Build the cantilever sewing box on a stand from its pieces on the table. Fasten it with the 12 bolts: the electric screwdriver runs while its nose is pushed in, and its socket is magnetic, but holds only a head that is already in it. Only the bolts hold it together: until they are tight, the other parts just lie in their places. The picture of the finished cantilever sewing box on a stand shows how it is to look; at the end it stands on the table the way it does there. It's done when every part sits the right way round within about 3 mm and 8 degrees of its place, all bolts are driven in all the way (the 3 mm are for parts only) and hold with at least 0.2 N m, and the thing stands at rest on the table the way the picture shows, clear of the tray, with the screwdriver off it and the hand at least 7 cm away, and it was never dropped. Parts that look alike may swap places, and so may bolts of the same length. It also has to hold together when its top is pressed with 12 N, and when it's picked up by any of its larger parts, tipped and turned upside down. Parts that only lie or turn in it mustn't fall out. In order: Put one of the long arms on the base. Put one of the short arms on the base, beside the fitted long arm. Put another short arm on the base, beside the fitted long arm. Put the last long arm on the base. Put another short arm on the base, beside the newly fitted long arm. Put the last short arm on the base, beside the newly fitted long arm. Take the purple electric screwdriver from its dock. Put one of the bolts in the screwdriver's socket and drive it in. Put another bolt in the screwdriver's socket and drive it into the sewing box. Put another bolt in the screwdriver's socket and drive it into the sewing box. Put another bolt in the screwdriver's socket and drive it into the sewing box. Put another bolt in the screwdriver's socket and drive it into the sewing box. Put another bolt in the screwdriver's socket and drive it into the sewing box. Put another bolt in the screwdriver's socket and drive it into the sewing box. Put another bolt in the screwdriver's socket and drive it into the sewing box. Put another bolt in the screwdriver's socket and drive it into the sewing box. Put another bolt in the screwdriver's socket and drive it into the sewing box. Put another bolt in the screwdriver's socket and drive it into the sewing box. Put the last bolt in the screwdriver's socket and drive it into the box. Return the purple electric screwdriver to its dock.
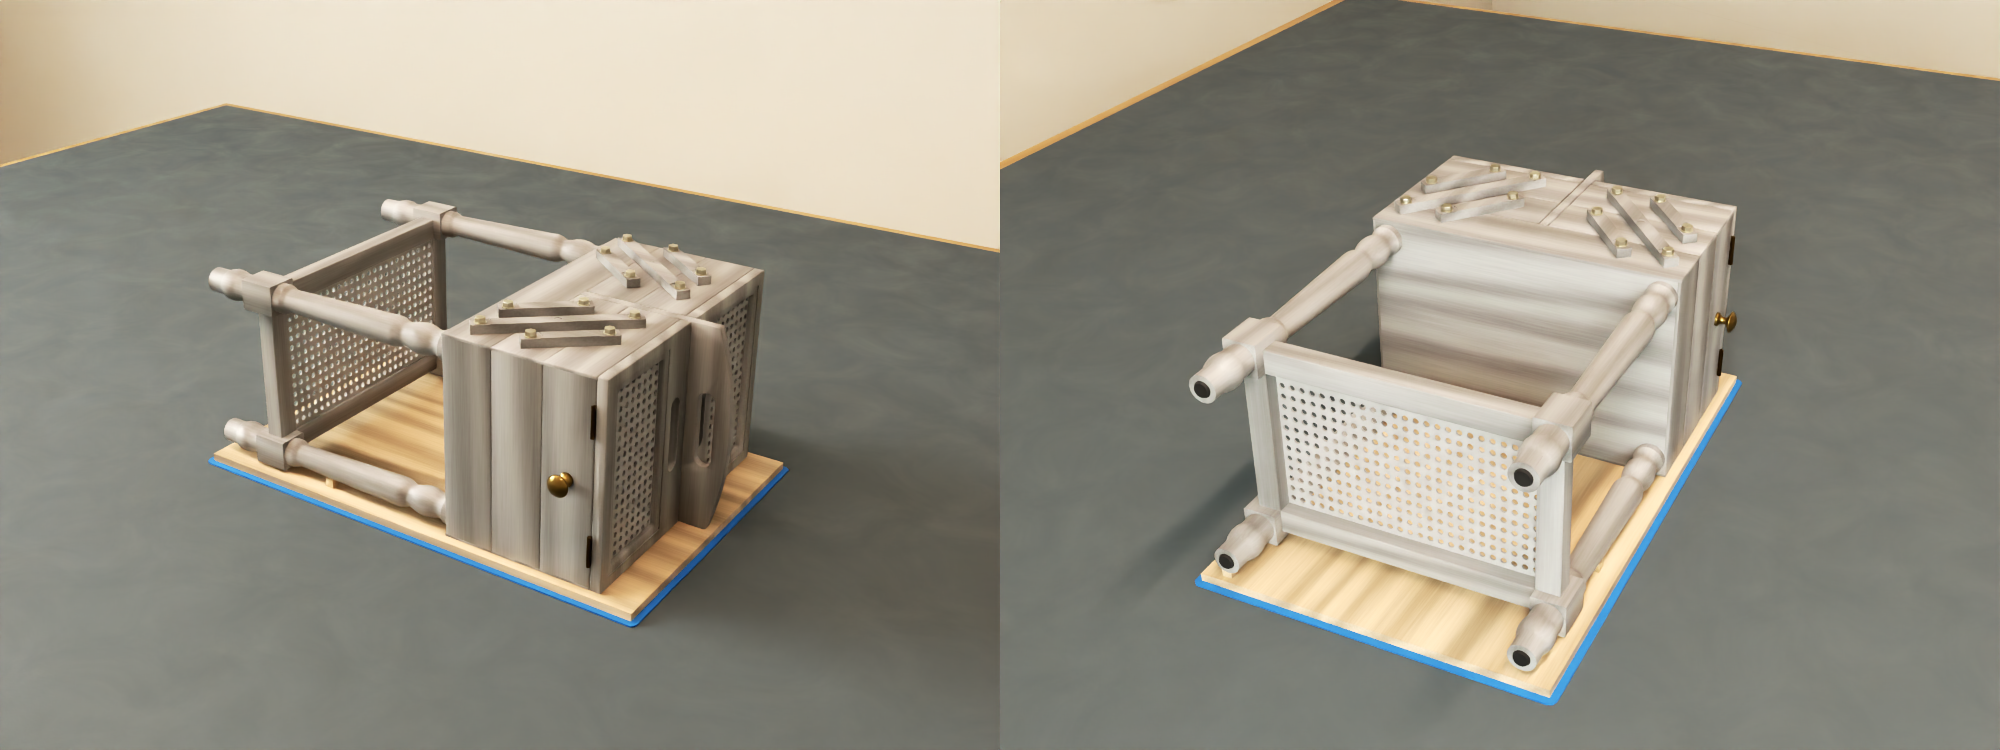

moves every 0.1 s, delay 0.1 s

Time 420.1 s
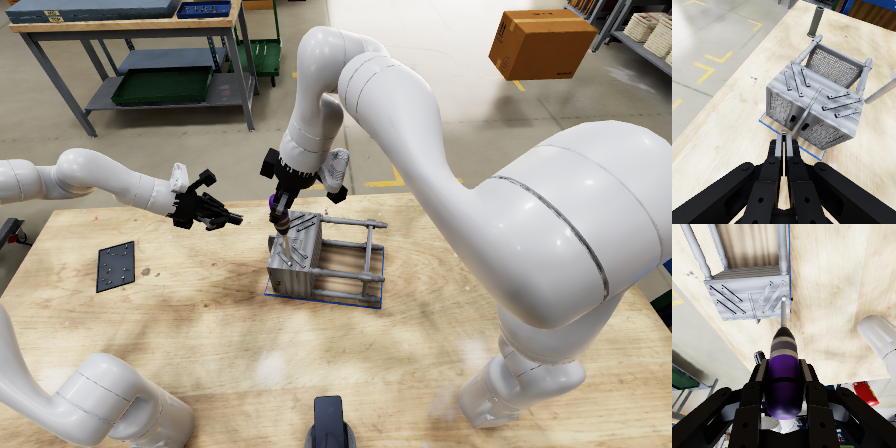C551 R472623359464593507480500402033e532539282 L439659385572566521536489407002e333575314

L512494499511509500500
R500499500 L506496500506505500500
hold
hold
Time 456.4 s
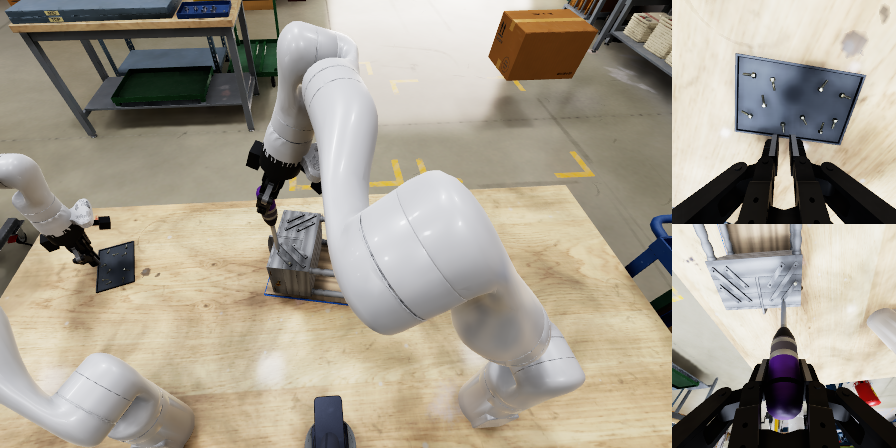C551 R465625367464593507481500402033e513551285 L333695379500600499550499413012e334572313

hold
hold
hold
hold
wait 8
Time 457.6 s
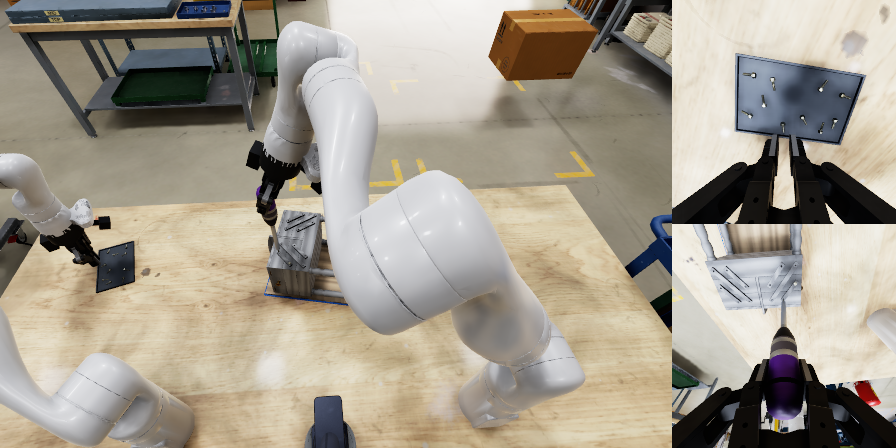C551 R465625367464593507481500402033e513551285 L333695379500600499550499413012e334572313

hold
hold
hold
hold
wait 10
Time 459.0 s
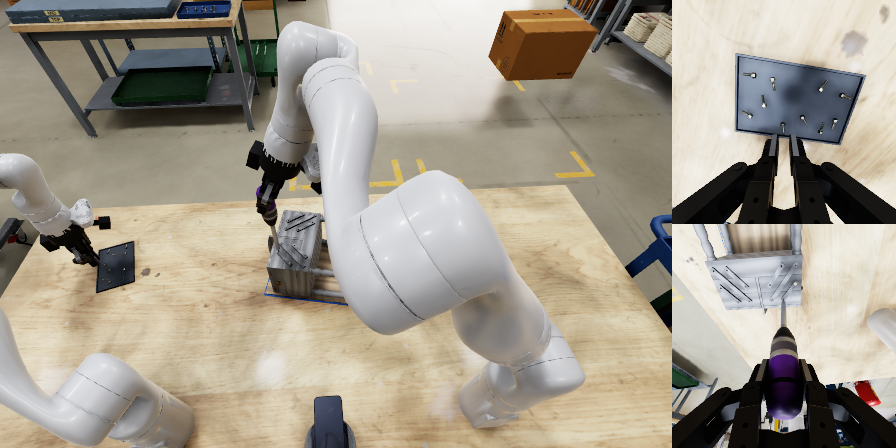C551 R465625367464593507481500402033e513551285 L333695379500600499550499413012e334572313

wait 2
L501501500500499500500
R501501501 L502503501500498500500
R501503501 L503505503500497500500
R501504500 L504508504500496500500
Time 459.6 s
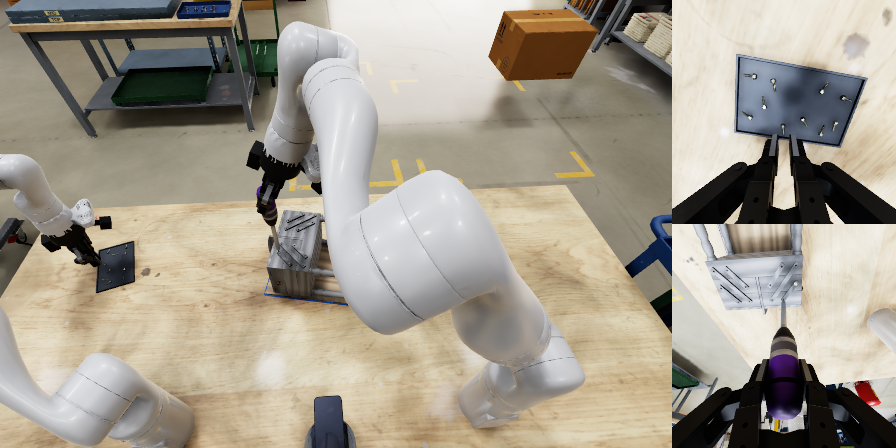C551 R465625367464593507481500402033e513551285 L333695379500600499552499414012e335572313

R500504499 L504508504500496500500
R500504499 L504507503500496500500
R500505499 L503505502
L502505501
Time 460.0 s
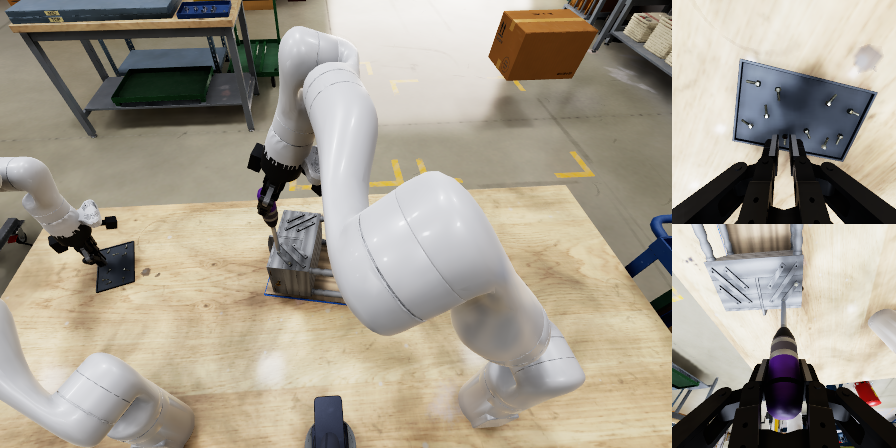C551 R465626367463593507481500402033e513551285 L335698380501600499557499418012e335573316

L501504500
L500504500
L500503499
L500503499
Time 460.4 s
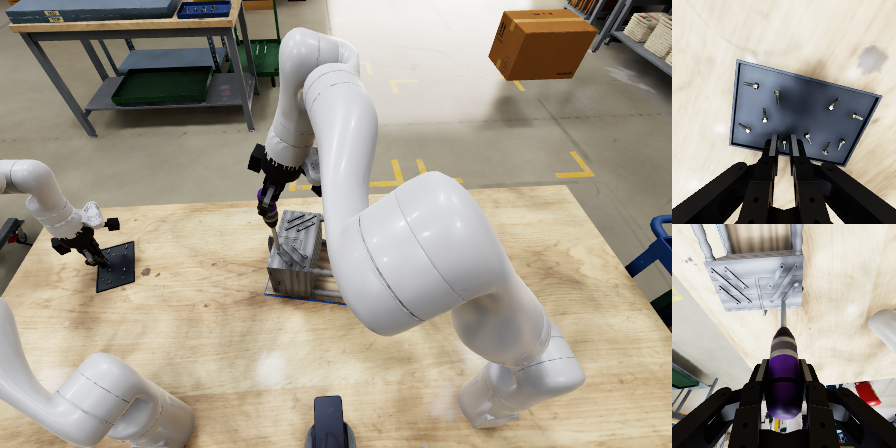C551 R465626367463593507481500402033e513551285 L335700380501600499557499418012e335574317

L500503500
hold
hold
L500501500
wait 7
R500503500
R501500499
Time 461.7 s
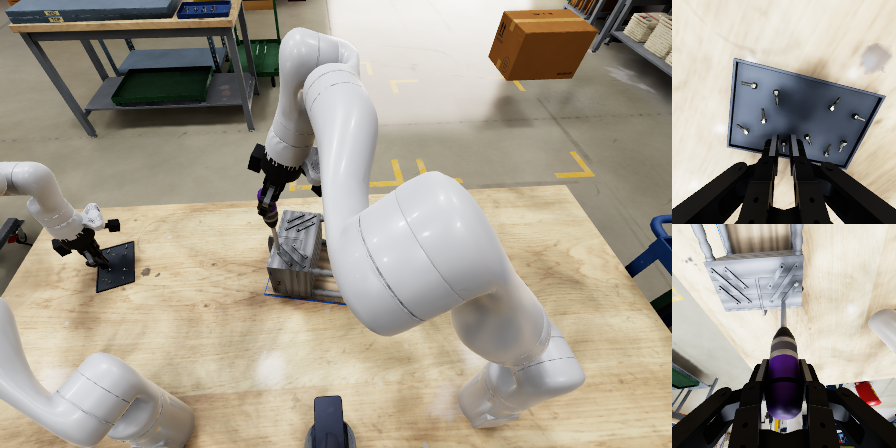C551 R465626367463593507481500402033e513551285 L335701380500600499557499418012e335574317

R501497499
hold
hold
R500500500
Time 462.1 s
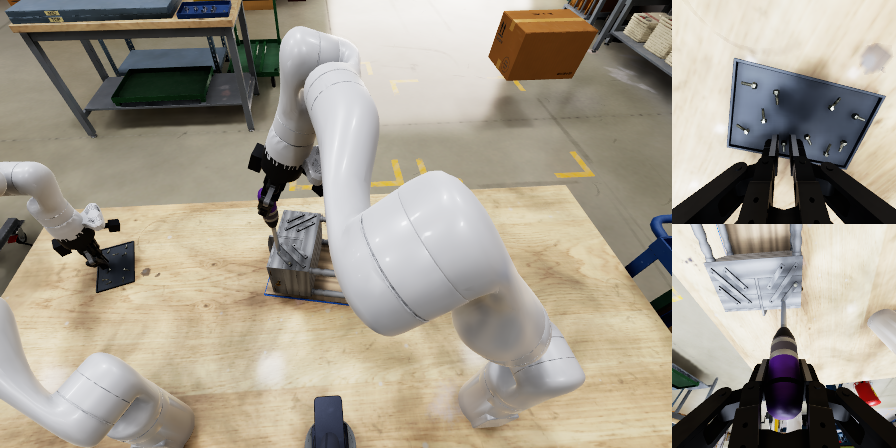C551 R465626367463593507481500402033e513550285 L335701380500600499557499418012e335574317

R499502500
R499503500
R500503500
hold
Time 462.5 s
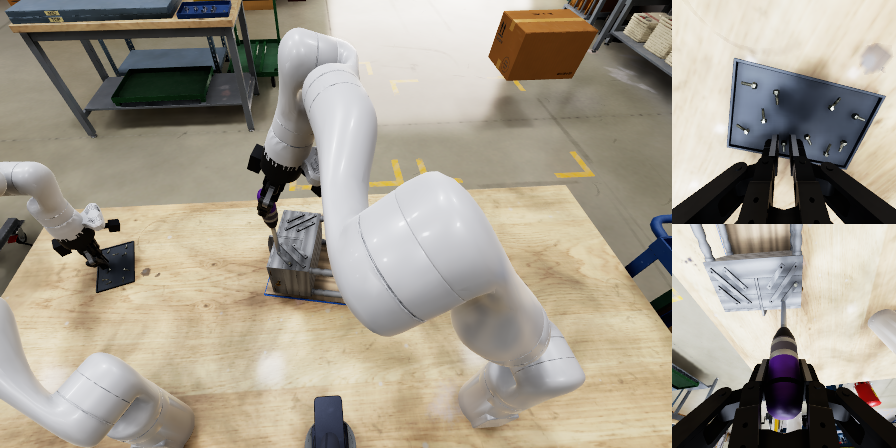C551 R465627367464593507481500402033e513551285 L335701380500600499557499418012e335574317

hold
R500499500
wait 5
L500501500500500500494
R500500500
R500501501
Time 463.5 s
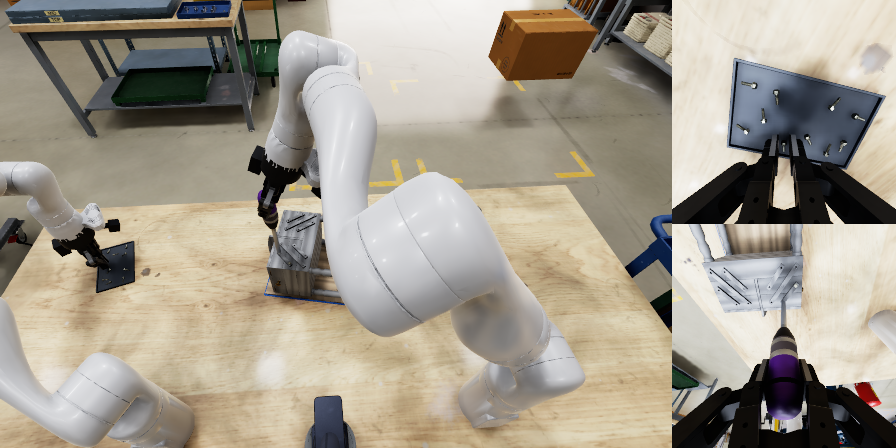C551 R465627367464593507481500402033e513551285 L335701380500600499557499418012e335574317

R501502501
R501503500
R501505500
R500507500
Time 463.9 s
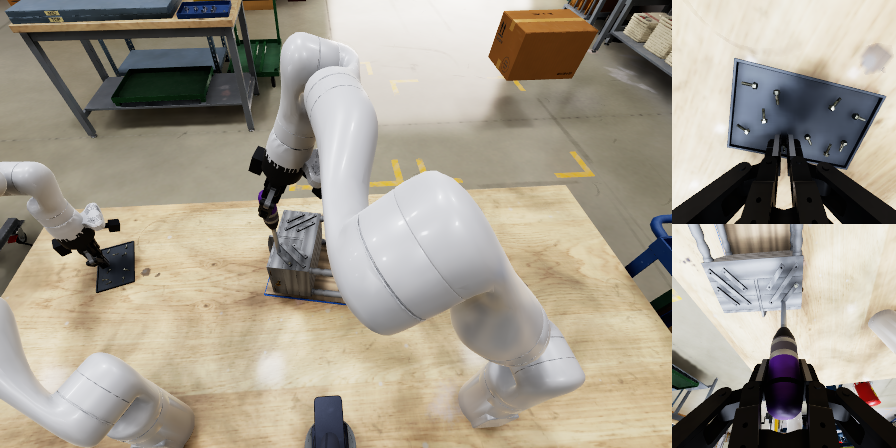C551 R465628367463593507481500402033e513551285 L335701380500600499557499418006e335574317

R499507500
hold
L501500500500502500500
R498505499 L501499501500505500500
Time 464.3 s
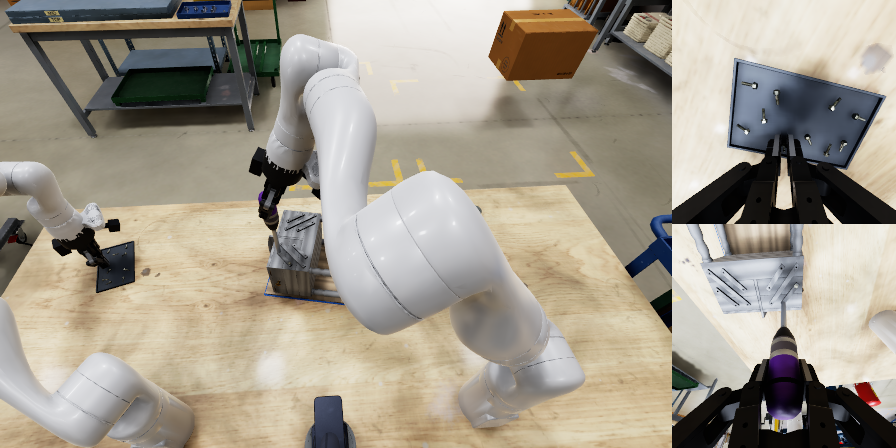C551 R465629367463593507481500402033e513551285 L335701380500600499556499417006e335574317

L502499502500510500500
R499505499 L502499502500513500500
R500505499 L504500502500516500500
R501505499 L504500502500518500500
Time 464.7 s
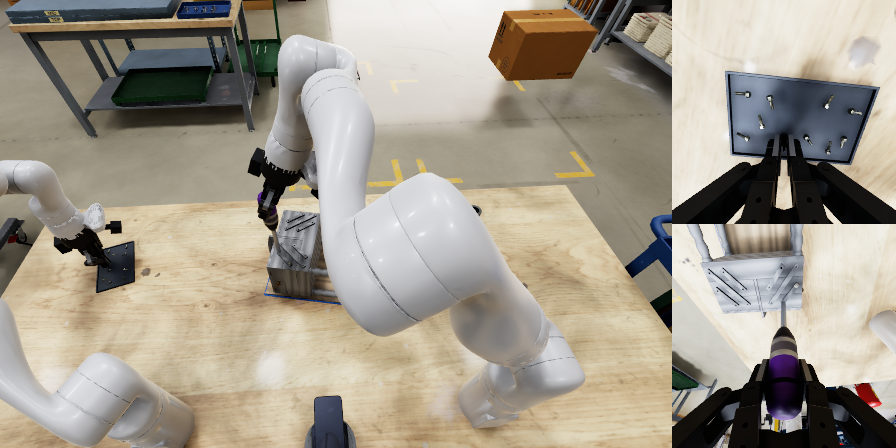C551 R465629367463593507481500402033e512551285 L336701381500600499543499410006e334575317

R500505500 L505500503500517500500e495507499
R501505501 L503500502500514500500
R501505501 L503500502500510500500
L501500501500506500506
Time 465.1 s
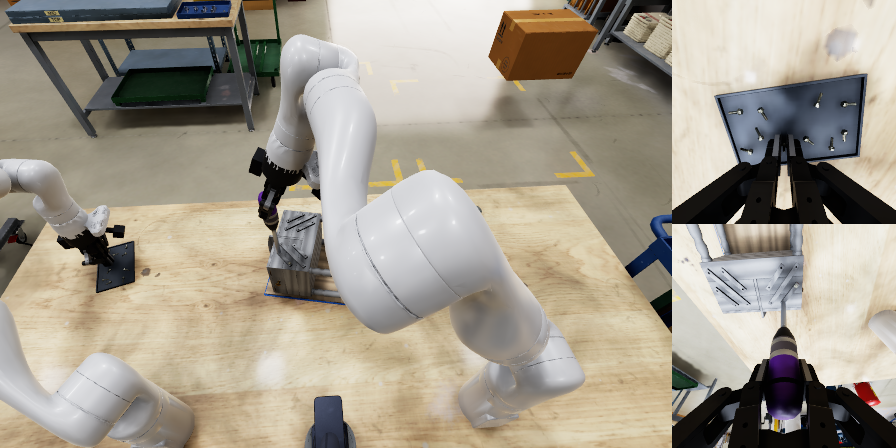C551 R465629367463593506481499402033e513551286 L338701382500600499521499402006e332577317

R500506500 L501500500500503500500
L500500500
hold
hold
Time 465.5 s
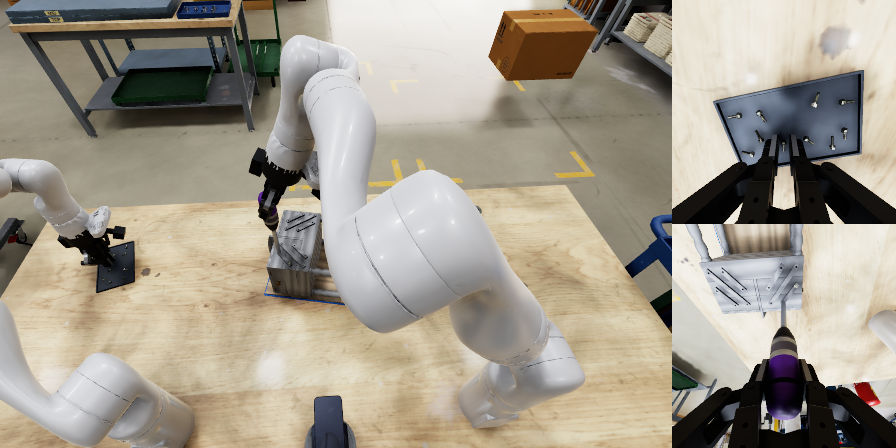C551 R465629367463593507481499402033e513551286 L338701382500600499517499401012e332577317

hold
R500505499
R500505499
R500506499
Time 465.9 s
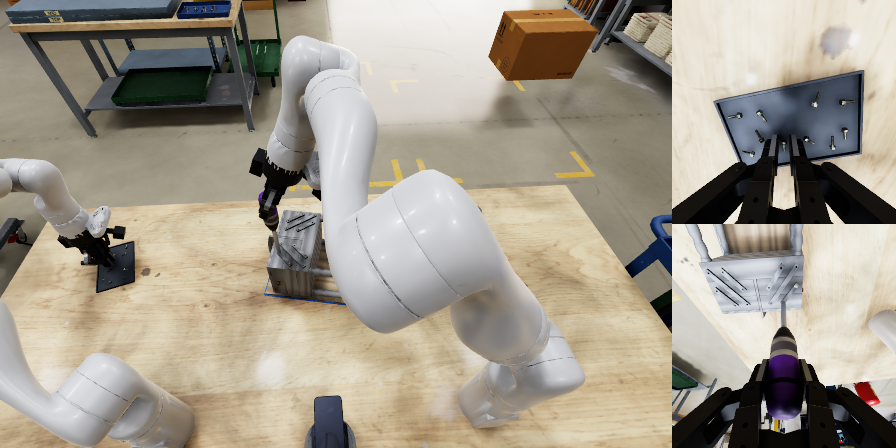C551 R465629367463593507481499402033e513551286 L338701382500600499517499401012e332577317

hold
L499500500
L498500500
L496500500
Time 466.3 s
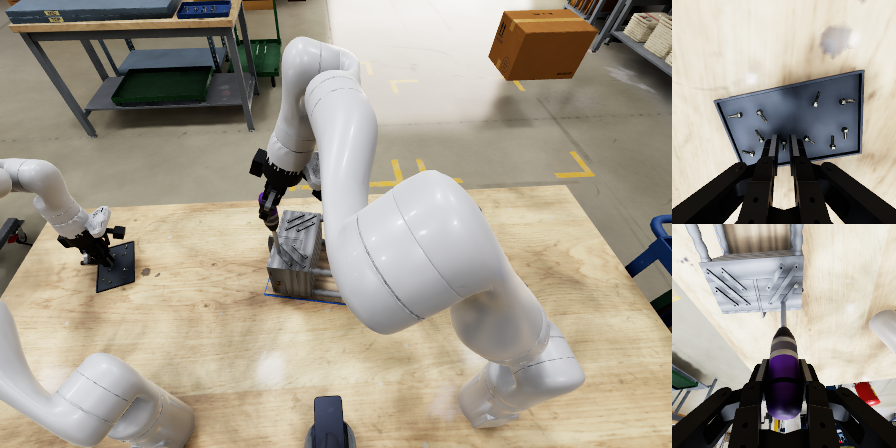C551 R465629367463593507481500402033e513551285 L338701382500600500517500401012e332577317

L495500500
L494501499
L496502499
R500505500 L497502499
